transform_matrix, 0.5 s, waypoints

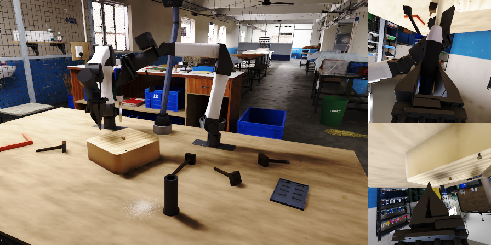R 348 -108 875, 39 58 -72, -81 58 3, 0. L 261 -67 1047, 55 -72 -42, 79 61 -1, 34. Camera 1135 604 1220, -88 -37 -30, -39 92 2
right matrix: -0.434 -0.812 0.389 0.348 -0.574 0.583 0.576 -0.108 -0.694 0.027 -0.719 0.875; gripper: 0.000
left matrix: -0.268 0.791 0.550 0.261 0.330 0.611 -0.719 -0.067 -0.905 -0.011 -0.425 1.047; gripper: 0.034

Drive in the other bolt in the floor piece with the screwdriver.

right matrix: -0.332 -0.867 0.372 0.337 -0.591 0.498 0.635 -0.110 -0.736 -0.009 -0.677 0.863
left matrix: -0.262 0.794 0.549 0.254 0.326 0.608 -0.724 -0.076 -0.908 -0.010 -0.418 1.032; gripper: 0.023
